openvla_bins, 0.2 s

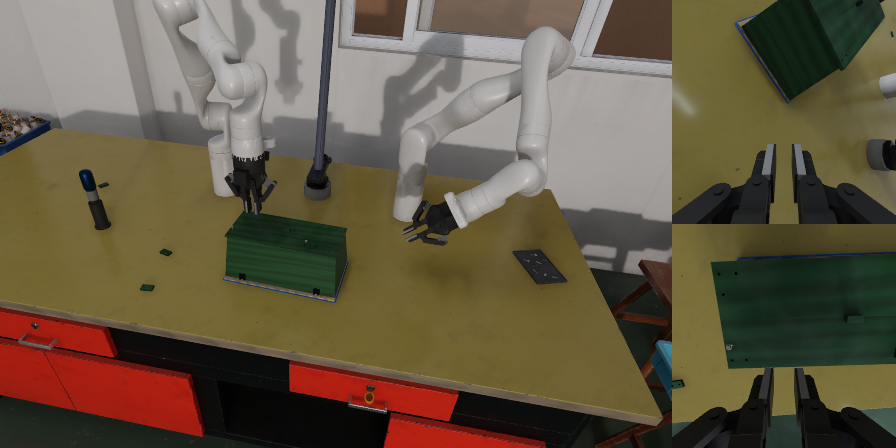R -212 -51 1057, -5 81 58, 96 19 -19, 17. L 206 24 1112, -75 42 51, -39 -91 16, 13. Camera 809, 5 -82 -58

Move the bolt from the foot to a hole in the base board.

163 140 123 127 130 129 50 164 131 140 148 122 93 38
